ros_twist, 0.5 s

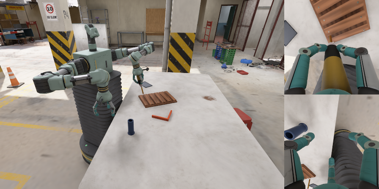R 411 -340 169, -1 0 -100, -100 7 1, 96, tips 0 -56 147, 48 28 147, -49 28 147. L 377 171 175, 12 21 -97, 80 -60 -3, 30, tips 0 23 145, 19 -10 145, -20 -14 146. Base. Camera 981 -919 702, -42 78 -47, 88 47 0

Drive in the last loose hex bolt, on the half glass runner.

right_twist: {linear: {x: 0.000, y: 0.001, z: 0.000}, angular: {x: 0.00, y: 0.00, z: 0.00}}
right_gripper: {position: 0.096}
right_thumb: {thumb_x: 0.000, thumb_y: 0.000, thumb_z: 0.000}
right_index: {index_x: 0.000, index_y: 0.000, index_z: 0.000}
right_middle: {middle_x: 0.000, middle_y: 0.000, middle_z: 0.000}
left_twist: {linear: {x: -0.033, y: 0.012, z: 0.006}, angular: {x: -0.38, y: 0.11, z: 0.00}}
left_gripper: {position: 0.015}
left_thumb: {thumb_x: 0.000, thumb_y: 0.000, thumb_z: 0.000}
left_index: {index_x: 0.000, index_y: 0.000, index_z: 0.000}
left_middle: {middle_x: 0.000, middle_y: 0.000, middle_z: 0.000}
cmd_vel: {linear: {x: 0.000, y: 0.000}, angular: {z: 0.000}}
